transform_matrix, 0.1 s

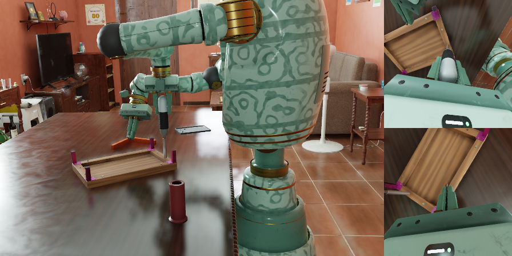R 509 30 88, -4 58 -81, 100 5 -1, 2. L 360 54 197, 1 -2 -100, -96 -30 0, 32. Base. Camera -227 1250 483, 36 -90 -26, -93 -37 -3
right matrix: -0.031 0.999 -0.040 0.509 0.813 0.049 0.580 0.030 0.581 -0.014 -0.814 0.088; gripper: 0.002
left matrix: 0.296 -0.955 0.008 0.360 -0.955 -0.296 -0.024 0.054 0.026 -0.001 -1.000 0.197; gripper: 0.032
base: 0.000 0.000 0.000

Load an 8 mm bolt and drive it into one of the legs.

right matrix: -0.021 0.999 -0.032 0.510 0.806 0.036 0.591 0.038 0.592 -0.013 -0.806 0.067; gripper: 0.000
left matrix: 0.296 -0.955 0.011 0.360 -0.955 -0.296 -0.026 0.054 0.028 -0.003 -1.000 0.196; gripper: 0.023
